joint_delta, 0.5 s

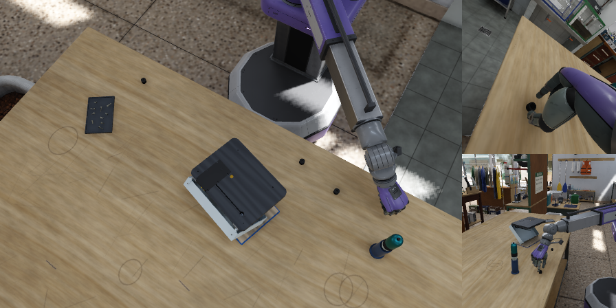R joints -45 86 239 19 -53 -32, 579 619 35, 0 0 -100, 34 94 -1, 14, tips 15 25 122, 15 70 123, 6 36 87, -8 32 78, -18 32 70. Torso joints 545. Base. Camera 1144 405 1300, -33 -22 -92, -52 85 -2

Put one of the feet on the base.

R501494501503505496501t500500501i500500500m500500500r500500499l500500500 B500500500
